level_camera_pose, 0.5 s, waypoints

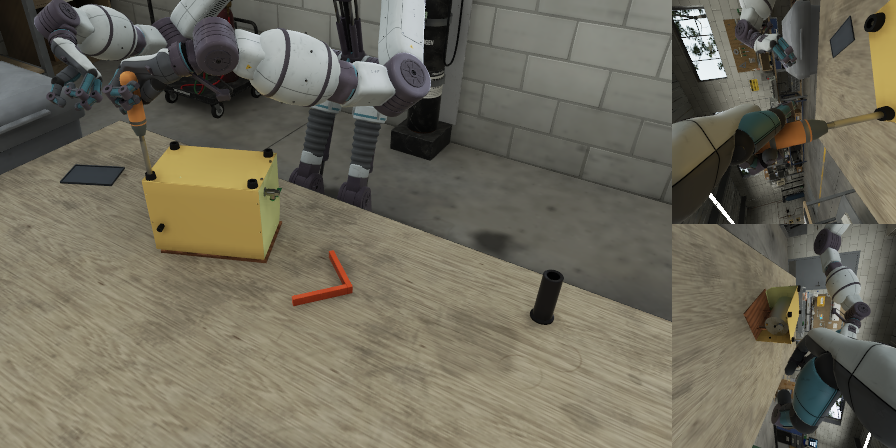R -648 598 1310, -25 60 -76, 95 0 -32, 16, tips 24 33 133, 26 83 135, 9 54 92. L -444 485 1039, -62 45 -65, 74 6 -67, 0, tips 86 -117 98, 31 -40 87, 7 -41 72. Base. Camera 856, 0 58 81, 100 0 0
R338650577475560424595500468016t500500500i500500500m500500500 L389621510438545435574506433000t500500500i500500500m500500500 B500500500

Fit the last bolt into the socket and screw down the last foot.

R338649578475560424595500468015 L390621510438545435574506433000t498499501i500500494m500495497
